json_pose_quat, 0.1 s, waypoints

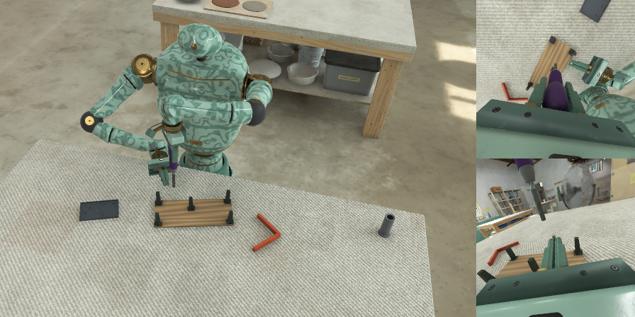R 472 -31 121, 88 48 -2, 48 -88 -3, 2. L 522 16 310, 0 -1 -100, -82 -57 0, 35. Base. Camera 1794 445 1441, -76 -12 -65, -21 98 7
{"right": {"position": [0.472, -0.031, 0.121], "rotation": [0.184, -0.696, -0.164, -0.675], "gripper": 0.002}, "left": {"position": [0.522, 0.016, 0.310], "rotation": [0.002, 0.887, -0.462, 0.001], "gripper": 0.035}, "base": [0.000, 0.000, 0.000]}

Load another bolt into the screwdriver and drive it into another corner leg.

{"right": {"position": [0.489, -0.005, 0.130], "rotation": [0.198, -0.693, -0.199, -0.664], "gripper": 0.000}, "left": {"position": [0.523, 0.016, 0.311], "rotation": [0.000, 0.888, -0.461, 0.003], "gripper": 0.025}, "base": [0.000, -0.001, 0.000]}
